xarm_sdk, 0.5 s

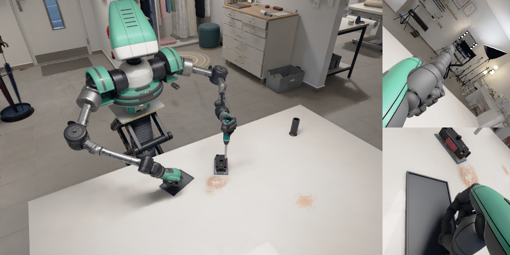R 533 -108 774, 2 7 -100, 30 95 8, 0, tips 17 40 106, 19 53 108, 7 44 68, -10 41 61, -22 41 54. L 615 100 1053, 34 -94 1, -94 -34 -4, 0, tips 66 -94 80, 22 -36 65, 5 -35 67, -11 -28 58, -27 -36 69. Base. Camera 1316 -553 1738, -67 47 -58, 60 80 -4
right.set_servo_cartesian([532.9, -108.0, 774.5, 175.5, 0.0, 162.7])
right.set_gripper_position(0)
right.move_thumb(17.3, 40.0, 105.9)
right.move_index(19.0, 52.7, 107.9)
right.move_middle(6.7, 43.7, 68.1)
right.move_ring(-10.2, 40.9, 60.5)
right.move_little(-21.7, 40.7, 54.3)
left.set_servo_cartesian([615.4, 100.1, 1052.5, -82.7, -87.6, -167.7])
left.set_gripper_position(0)
left.move_thumb(65.9, -94.5, 79.6)
left.move_index(22.0, -36.0, 64.9)
left.move_middle(4.7, -34.6, 67.1)
left.move_ring(-11.0, -28.1, 58.2)
left.move_little(-27.2, -36.3, 69.1)
base.move(0.0, 0.0, 0.0)

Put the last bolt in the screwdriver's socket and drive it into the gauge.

right.set_servo_cartesian([522.7, -92.7, 774.6, 175.2, -0.2, 195.3])
right.move_thumb(17.5, 41.8, 105.1)
right.move_index(19.0, 50.8, 106.9)
right.move_middle(6.4, 43.8, 67.7)
right.move_ring(-10.3, 40.9, 60.7)
right.move_little(-21.3, 40.8, 54.3)
left.set_servo_cartesian([615.2, 100.4, 1052.8, -86.8, -87.6, -163.7])
left.move_thumb(64.2, -95.3, 79.8)
left.move_index(21.8, -38.1, 61.5)
left.move_middle(4.9, -37.1, 62.2)
left.move_ring(-11.0, -30.7, 55.1)
left.move_little(-27.2, -36.4, 67.3)
